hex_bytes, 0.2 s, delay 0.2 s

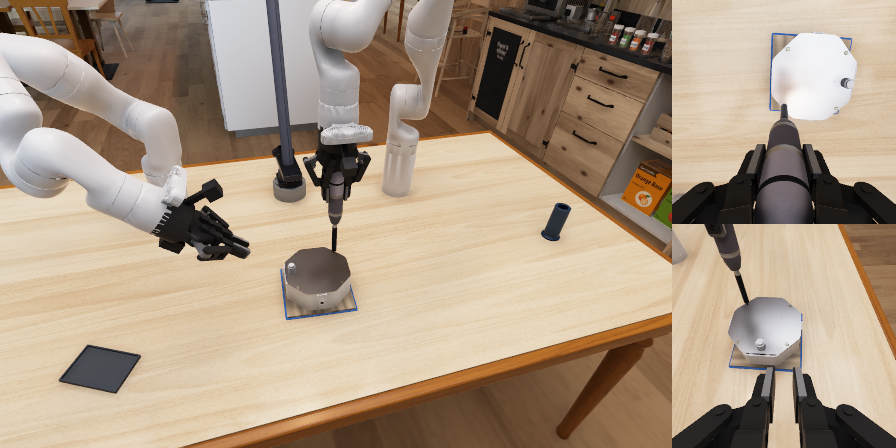R -173 481 555, 73 65 21, 26 2 -97, 15. L 10 442 692, 0 100 0, -97 0 -25, 32. Camera 1438, 1 61 79, 100 -2 0

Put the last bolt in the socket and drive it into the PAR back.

800800800800800800D3080D80181D800800800BCB
